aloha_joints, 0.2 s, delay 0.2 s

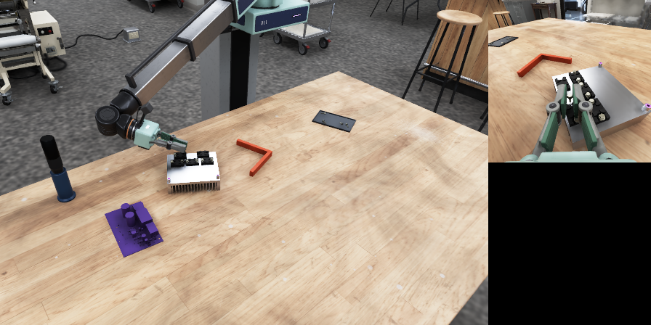R joints 70 73 260 260 69 -106 68, 535 -734 80, 72 65 -25, 67 -75 0, 8. Torso joints 685. Base. Camera 1339 -1187 723, -59 52 -61, 64 77 4
[1.225, 1.282, 0.260, 0.260, 1.210, -1.853, 1.182, 0.09, 0.685, 0.000, 0.000, 0.000]

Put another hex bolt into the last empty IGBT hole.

[1.224, 1.274, 0.262, 0.262, 1.211, -1.859, 1.170, 0.00, 0.685, 0.000, 0.000, 0.000]
